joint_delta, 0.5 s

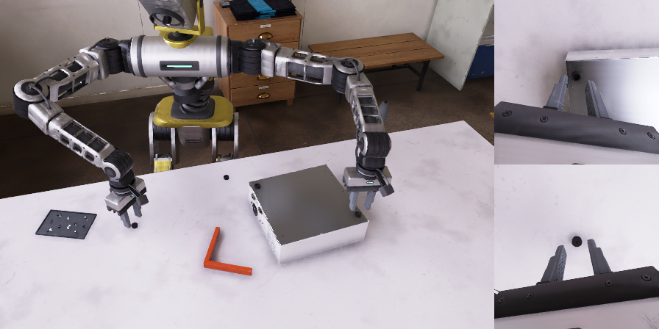R joints 93 31 -116 99 -91 65 6, 433 -129 795, -1 0 -100, 87 -49 -1, 36. L joints 93 70 -100 70 -86 84 4, 460 514 883, 1 0 -100, 7 -100 0, 30. Torso joints 364. Base. Camera 1261 209 1710, -76 0 -65, -1 100 0

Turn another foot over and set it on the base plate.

R477488494483483483503500 B500500500
